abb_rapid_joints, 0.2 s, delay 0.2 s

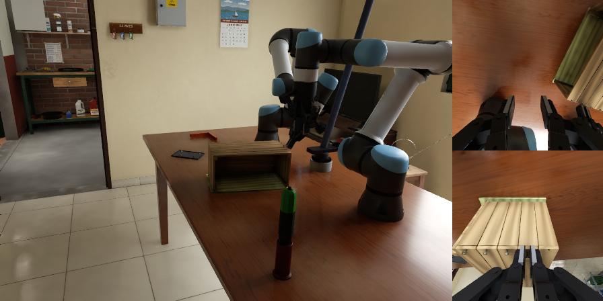R joints 68 12 107 125 117 78, 245 104 184, 45 -9 -89, 20 98 0, 6. L joints 1 -31 119 88 90 9, 330 281 301, -1 0 -100, 15 -99 0, 39. Camera 963 1176 561, -36 -88 -31, -93 37 2
T_ROB_R: MoveAbsJ [68.1,12.4,106.8,124.9,117.1,78.1], vmax, fine, tool0;
T_ROB_R: g_MoveTo 6.5;
T_ROB_L: MoveAbsJ [0.9,-30.9,118.9,87.8,89.9,9.2], vmax, fine, tool0;
T_ROB_L: g_MoveTo 38.6;

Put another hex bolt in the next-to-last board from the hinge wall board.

T_ROB_R: MoveAbsJ [68.1,12.6,106.9,125.2,117.0,78.1], vmax, fine, tool0;
T_ROB_R: g_MoveTo 7.2;
